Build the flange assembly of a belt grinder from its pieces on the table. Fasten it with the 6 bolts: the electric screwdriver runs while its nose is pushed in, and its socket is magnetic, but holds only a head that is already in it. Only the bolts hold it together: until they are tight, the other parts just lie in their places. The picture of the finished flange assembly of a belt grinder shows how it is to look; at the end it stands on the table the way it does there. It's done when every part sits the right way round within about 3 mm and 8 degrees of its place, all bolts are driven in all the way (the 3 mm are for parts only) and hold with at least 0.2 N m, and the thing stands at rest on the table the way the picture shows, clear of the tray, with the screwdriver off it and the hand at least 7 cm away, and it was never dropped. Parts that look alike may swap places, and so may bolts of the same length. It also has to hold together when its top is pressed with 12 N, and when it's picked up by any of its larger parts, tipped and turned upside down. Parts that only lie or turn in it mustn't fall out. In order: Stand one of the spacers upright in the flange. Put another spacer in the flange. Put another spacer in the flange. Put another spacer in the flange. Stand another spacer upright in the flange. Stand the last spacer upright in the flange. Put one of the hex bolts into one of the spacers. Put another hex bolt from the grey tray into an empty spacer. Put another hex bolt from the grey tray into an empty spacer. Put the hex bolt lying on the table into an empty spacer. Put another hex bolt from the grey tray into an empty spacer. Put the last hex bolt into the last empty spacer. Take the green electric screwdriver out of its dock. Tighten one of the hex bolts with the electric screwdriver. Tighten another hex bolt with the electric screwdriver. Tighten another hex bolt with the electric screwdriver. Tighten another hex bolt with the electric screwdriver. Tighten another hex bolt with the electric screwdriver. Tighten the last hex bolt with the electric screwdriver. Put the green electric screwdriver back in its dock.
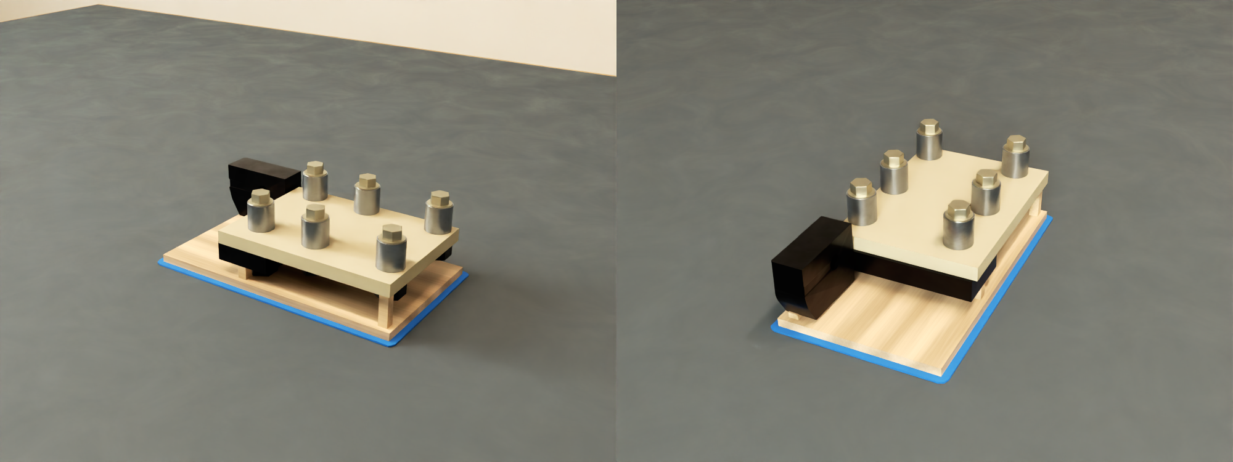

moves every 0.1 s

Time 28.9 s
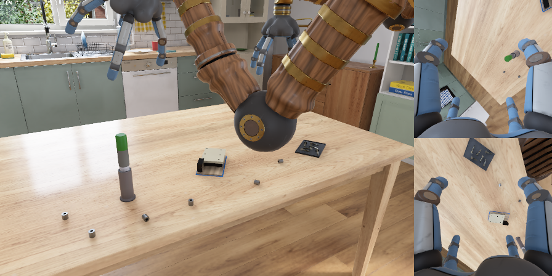C522 R565547535500600500429500429196t500390679i609500679m500609679r391500679e667501530 L445519442456580541589536527195t500610679i610500679m500390679r390500679e526545374

L497491484507506496500e487498482
L499488489506509497500e485496483
L501483498505513500500e481492485
L504477511501518505500e474487489
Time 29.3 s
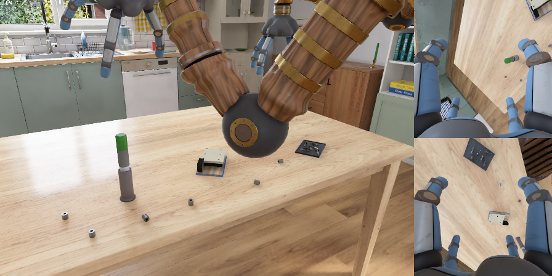C522 R565547535500600500429500429196t500390679i609500679m500609679r391500679e667501530 L445514439465577554594531517195t500610679i610500679m500390679r390500679e520544366

L508474523498521509500e469483493
L511476528495523511500e469480494
L512480526494523511500e470479494
L513485522494521511500e472479493
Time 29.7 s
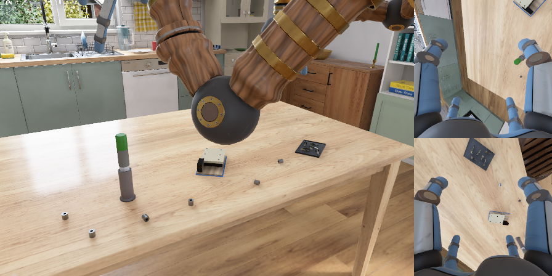C522 R565547535500600500429500429196t500390679i609500679m500609679r391500679e666501530 L449504450472576559588545484195t500610679i610500679m500390679r390500679e507536363

L513490518493520510500e473479491
L512493515492520509500e474478490
L511497512492520508500e476478490
L511502509492519507500e478479489
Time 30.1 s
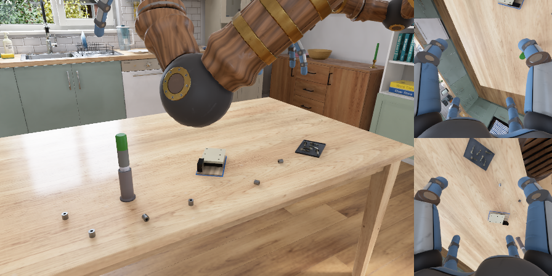C522 R565547535500600500429500429196t500390679i609500679m500609679r391500679e667501530 L455502458478580556572552454195t500610679i610500679m500390679r390500679e496527358

L511505505491517507500e479479487
L509508502491516506500e480479487
L508510499491516505500e482479487
L507512496490515504500e483480486
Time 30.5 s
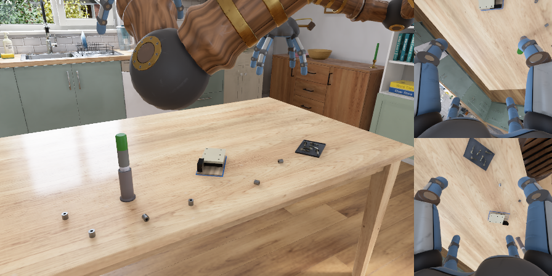C522 R565547535500600500429500429196t500390679i609500679m500609679r391500679e667501530 L459506459483585549552550431195t500610679i610500679m500390679r390500679e488518352

L506514493490514503500e484480486
L505516491490513503500e486481486
L504517489490512502500e487481486
L503517487490511501500e488481487
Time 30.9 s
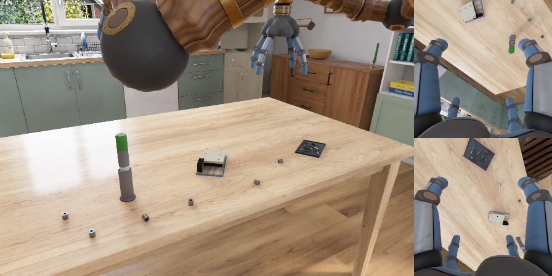C522 R565547535500600500429500429196t500390679i609500679m500609679r391500679e667501530 L461514456487592538534540415195t500610679i610500679m500390679r390500679e482510345

L501517485491510501500e489482487
L501517484491509500500e490483487
L501517483491509500500e491484488
L500517482491508500500e492484488
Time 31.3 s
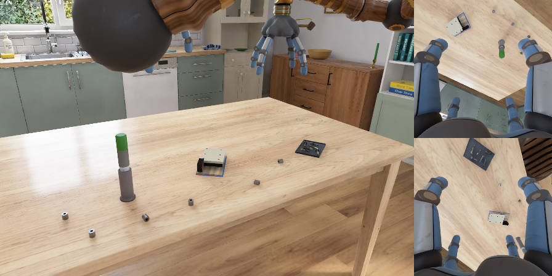C522 R565547535500600500429500429196t500390679i609500679m500609679r391500679e667501530 L461522449491596527520528406195t500610679i610500679m500390679r390500679e478503338

L500516482492507499500e493485489
R501499499 L500515481492506498500e494486490
L500514481493506499500e494486491
L499513482493505499500e495487491
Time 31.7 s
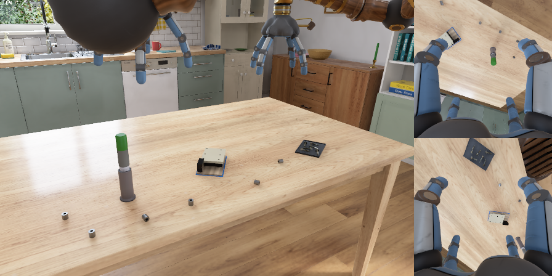C522 R565547534500600500429500429196t500390679i609500679m500609679r391500679e667501530 L461529441494599516511517402195t500610679i610500679m500390679r390500679e476497332

L500512483494504498500e495488493
L499511483494504498500
L499510484494504499500e497491495
L500509485495503499500e497489495
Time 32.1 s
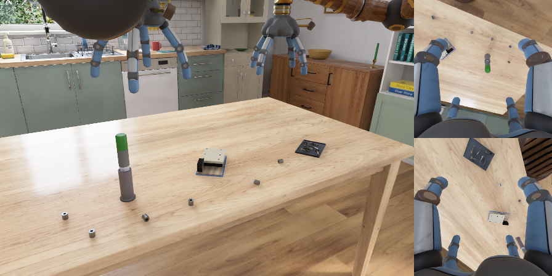C522 R565547534500600500429500429196t500390679i609500679m500609679r391500679e666501530 L460535433497600507505507400195t500610679i610500679m500390679r390500679e474493328

L500508486496502499500
L500506488497502499500e497494497
L501504490497502499500
L501504492497501499500e498494500
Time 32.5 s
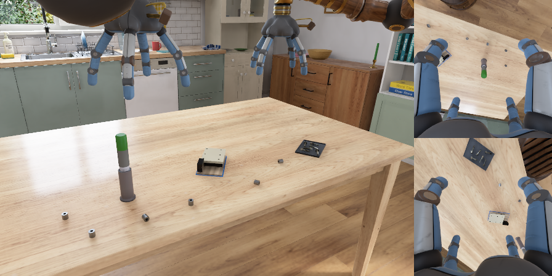C522 R565547534500600500429500429196t500390679i609500679m500609679r391500679e666501530 L460538428499600502502502400195t500610679i610500679m500390679r390500679e474491325

L500503494498501499500
L500501495
L501501496
hold
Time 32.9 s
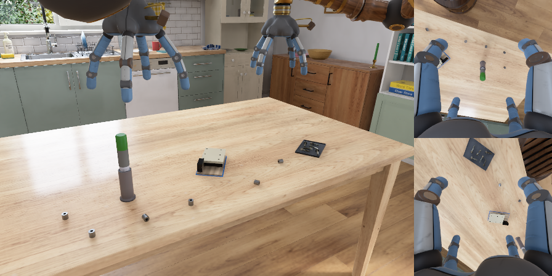C522 R565547534500600500429500429196t500390679i609500679m500609679r391500679e667501530 L460539426500600500501500400195t500610679i610500679m500390679r390500679e474490324

hold
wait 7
Ri502500499r498500499
Ri510500496r490500496
Ri521500490r479500490
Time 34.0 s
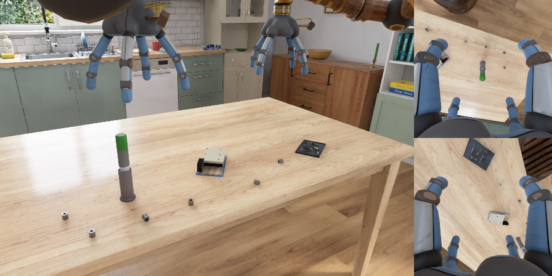C522 R565547534500600500429500429196t500390679i614500677m500609679r386500677e667501530 L460539426500600500501500400195t500610679i610500679m500390679r390500679e474490324

Ri526500487r474500487
Ri522500487r478500487
Ri516500489r484500489
Ri507500494r493500494
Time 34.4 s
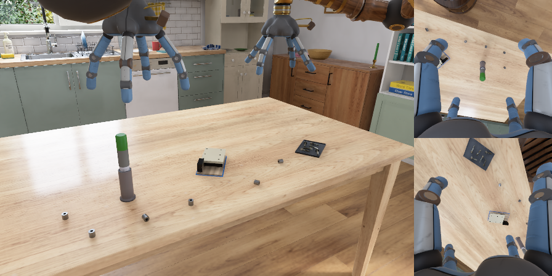C522 R565547534500600500429500429196t500390679i639500664m500609679r361500664e667501530 L460539426500600500501500400195t500610679i610500679m500390679r390500679e474490324

hold
Ri505500496r495500496
hold
Ri505500496r495500496
Ri503500497r497500497
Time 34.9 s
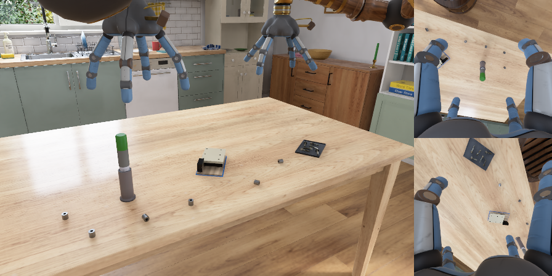C522 R565547534500600500429500429196t500390679i644500659m500609679r356500659e667501530 L460539426500600500501500400195t500610679i610500679m500390679r390500679e474490324

Li507500497r493500497
Ri502500498r498500498 Li519500491r481500491
Li526500487r474500487
Ri504500496r496500496 Li523500487r477500487
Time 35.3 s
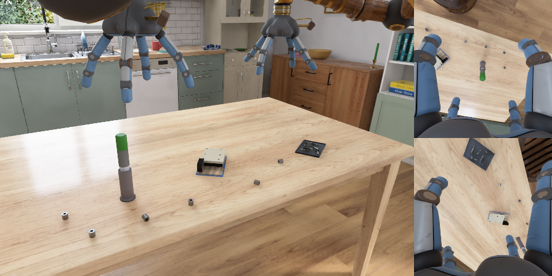C522 R565547534500600500429500429196t500390679i643500660m500609679r357500660e667501530 L460539426500600500501500400195t500610679i626500672m500390679r374500672e474490324

Li516500489r484500489
Li512500490r488500490
Ri504500496r496500496
hold
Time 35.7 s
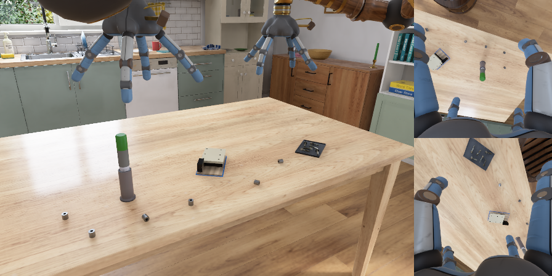C522 R565547534500600500429500429196t500390679i643500660m500609679r357500660e667501530 L460539426500600500501500400195t500610679i644500659m500390679r356500659e474490324

hold
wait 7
Rt500503500i503500497m500498500r497500497 Lt500498500m500502500
R501501496500497500500t500508500m500492500e499496502 L502505500499500500500t500492500m500508500e495490502
R502503492500492500500t500512500m500488500e502491505 L502513500t500488500m500512500e494485500
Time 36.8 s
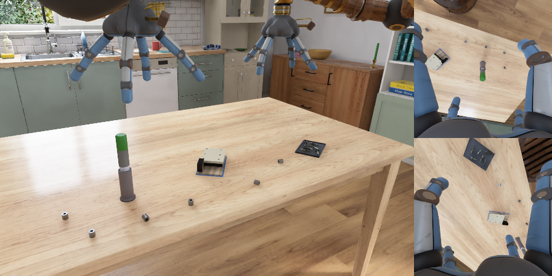C522 R565547534500600500431500428193t500394679i642500661m500607679r358500661e667500531 L460540426500600500501500400194t500607679i645500658m500393679r355500658e473488324

R503505488500487500500t500511500m500489500e505481509 L501522499t500489500m500511500
R503506484500482501500t500508500m500489500e506473512 L501530497t500492500m500511500
R502508479500477501500t500506500m500489500e503479509 L502533497t500494500m500511500
R502511476500474500500t500505500m500489500 L503531499t500495500m500511500
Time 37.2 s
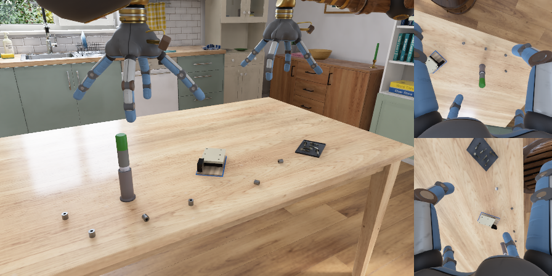C522 R566550527500600500452500412166t500406679i642500661m500592679r358500661e669491535 L460553425500600499501499400167t500594679i645500658m500408679r355500658e474491322

R503512474500472500500t500506500m500489500 L502524500t500494500m500511500e503509503
R504513474499472500500t500507500m500489500 L501516500t500493500m500511500
R504512475499472500500t500507500m500489500 L501507500t500493500m500511500
R504511475500473500500t500508500m500489500 L502502500t500492500m500512500
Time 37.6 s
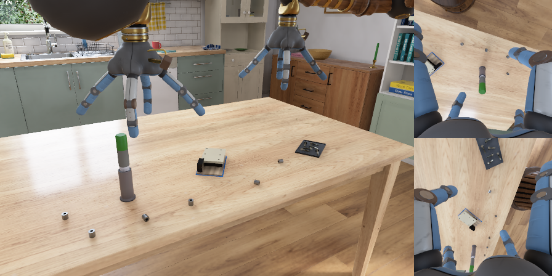C522 R567556516500600500493500400145t500414679i642500661m500579679r358500661e669491535 L460561426500600499501499400146t500586679i645500658m500421679r355500658e476494322

R504510477500476500500t500508500m500489500 Lt500492500m500512500
R503509481499480500500t500508500m500489500e497497501 L501499499t500492500m500512500
R502506487499486500500t500508500m500488500 Lt500492500m500512500
R502504491500491500500t500508500m500488500 Lt500492500m500512500
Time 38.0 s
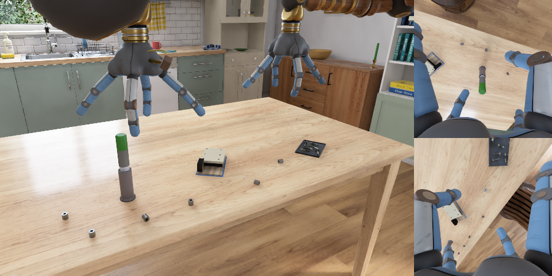C522 R568560508500600500524500403123t500424679i642500661m500566679r358500661e668490535 L460561425500600500501500400122t500576679i645500658m500435679r355500658e476493322

R501502495500496501500t500508500m500488500 Lt500492500m500512500
Rt500511500m500487500 Lt500490500m500512500
R501499499500500500500t500512500m500487500 Lt500489500m500513500
Rt500512499m500487495 Lt500488499m500513495
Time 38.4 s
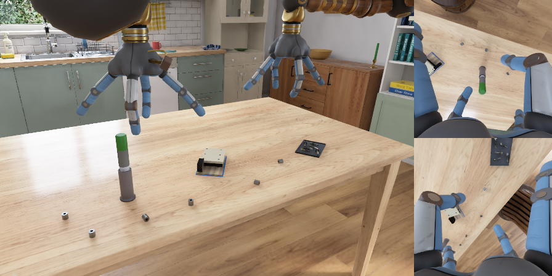C522 R568561507500600500528500404096t500436679i642500661m500551679r358500661e668490535 L460561426500600499501499400097t500565679i645500658m500449679r355500658e476494322

Rt500513500m500487490 Lt500488499m500513490
Rt500512500m500489488 Lt500488500m500511488
Rt500512499m500488488 Lt500489500m500512488
R502501500t500512492m500489492 L501500500t500489496m500511492
